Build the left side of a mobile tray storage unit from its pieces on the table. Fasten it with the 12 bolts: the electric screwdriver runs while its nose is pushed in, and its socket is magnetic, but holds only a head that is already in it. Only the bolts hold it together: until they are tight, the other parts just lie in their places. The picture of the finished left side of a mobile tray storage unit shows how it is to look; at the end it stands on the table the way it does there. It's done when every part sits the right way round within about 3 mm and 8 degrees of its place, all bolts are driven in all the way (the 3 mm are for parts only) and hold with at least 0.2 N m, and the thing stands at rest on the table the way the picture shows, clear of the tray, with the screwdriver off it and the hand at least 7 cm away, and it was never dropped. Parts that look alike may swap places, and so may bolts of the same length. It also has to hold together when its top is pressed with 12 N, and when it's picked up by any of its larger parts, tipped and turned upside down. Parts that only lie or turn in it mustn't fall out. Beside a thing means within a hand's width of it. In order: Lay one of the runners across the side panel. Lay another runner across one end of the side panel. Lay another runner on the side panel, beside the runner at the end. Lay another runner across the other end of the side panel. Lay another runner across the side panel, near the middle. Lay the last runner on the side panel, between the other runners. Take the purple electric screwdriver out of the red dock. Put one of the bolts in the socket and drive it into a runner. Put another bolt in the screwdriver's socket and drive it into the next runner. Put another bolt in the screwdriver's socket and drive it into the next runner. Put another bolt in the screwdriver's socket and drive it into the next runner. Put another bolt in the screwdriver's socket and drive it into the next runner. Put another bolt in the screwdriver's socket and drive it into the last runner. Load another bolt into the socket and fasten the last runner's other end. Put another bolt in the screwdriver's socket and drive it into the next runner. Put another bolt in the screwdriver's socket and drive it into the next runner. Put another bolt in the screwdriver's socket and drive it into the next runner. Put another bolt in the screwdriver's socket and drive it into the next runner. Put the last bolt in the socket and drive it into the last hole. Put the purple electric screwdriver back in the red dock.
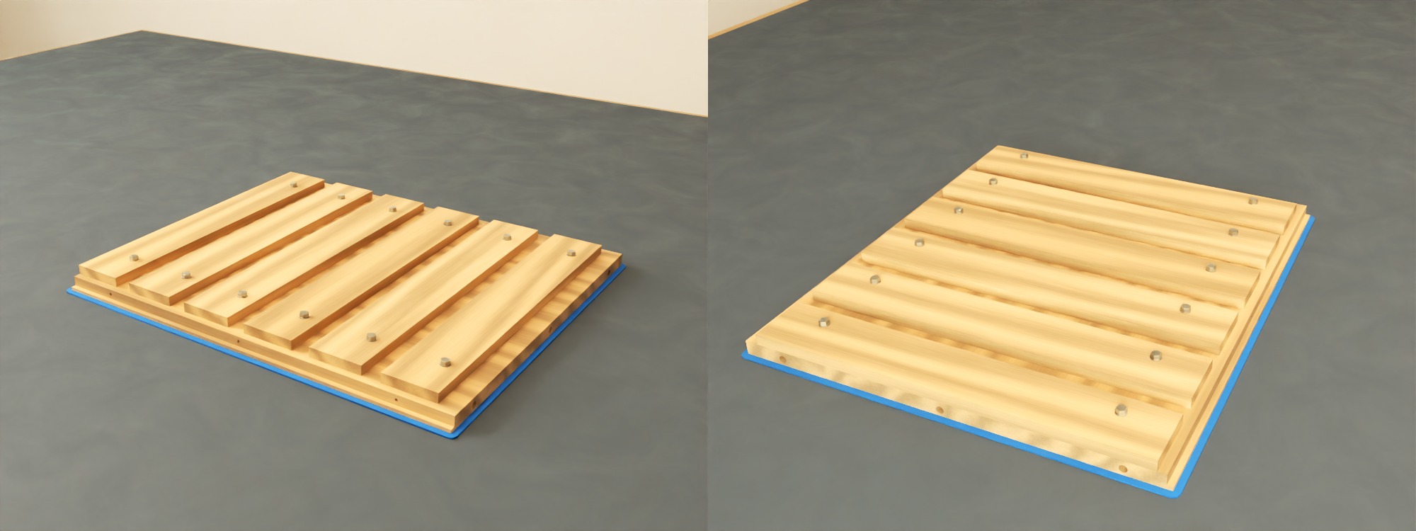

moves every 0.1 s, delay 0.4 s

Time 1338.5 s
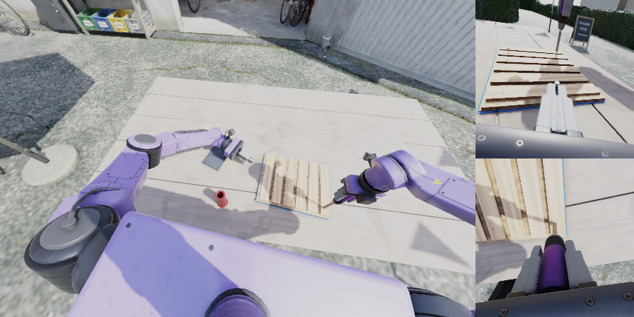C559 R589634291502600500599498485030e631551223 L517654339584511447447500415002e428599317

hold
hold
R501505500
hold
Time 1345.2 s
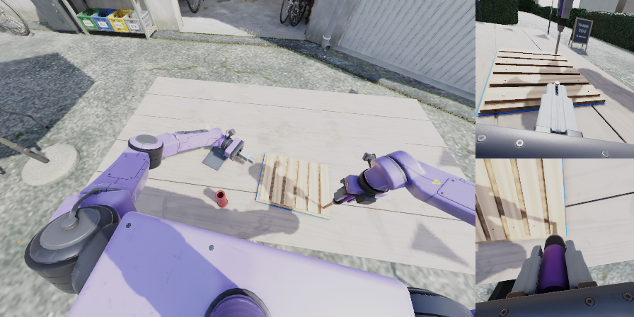C559 R589634291502600500599498485030e631551223 L517654339584511447447500415002e428599317

R449483533
R444485536
R444485536
R443484535
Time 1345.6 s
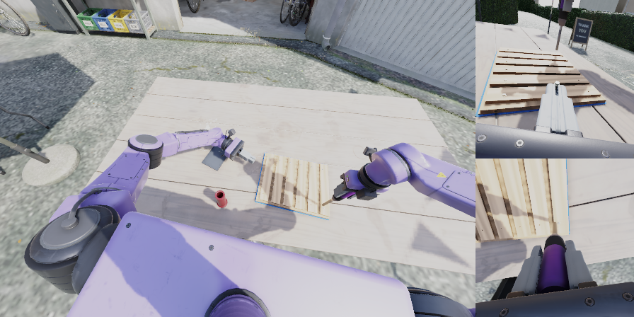C559 R584627295502600500599498485030e628543231 L517654339584511447447500415002e428599317

R444484535
R444484535
R445485535
R446485535
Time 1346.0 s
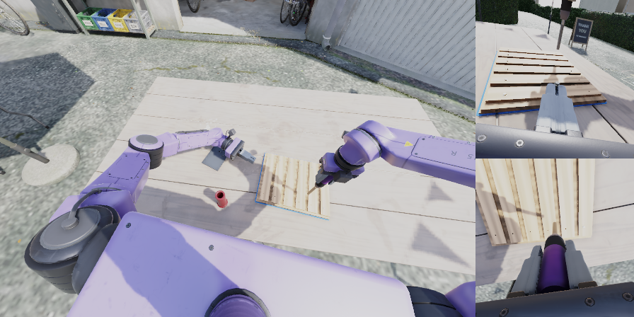C560 R566622306503600500599497485030e618533252 L517655339584511447447500415002e428599316

R446485536
R447484536
R446484536
R448485535
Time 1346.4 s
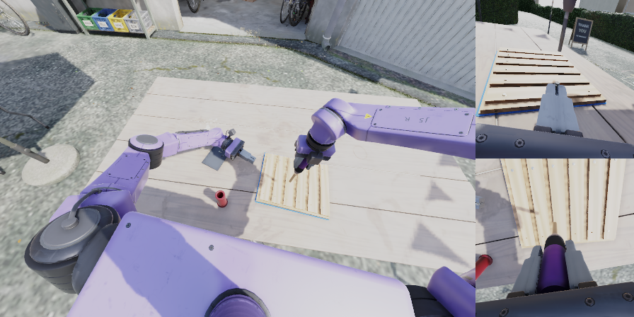C560 R548617318503600500599497485030e605530268 L517655339584511447447500415002e428599316

R453487531
R461489526
R472492518
R482494512
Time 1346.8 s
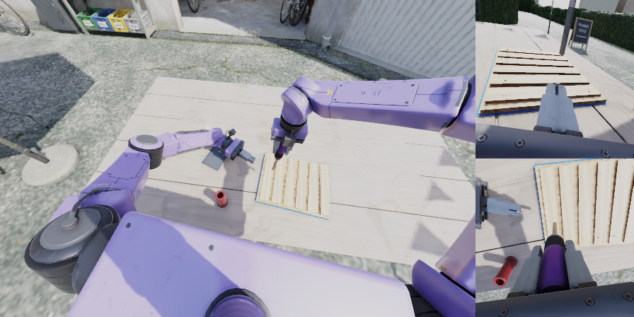C559 R531612330503600500599497485030e589530279 L517654339584511447447500415002e428599316

R491497507
R496498503
hold
hold
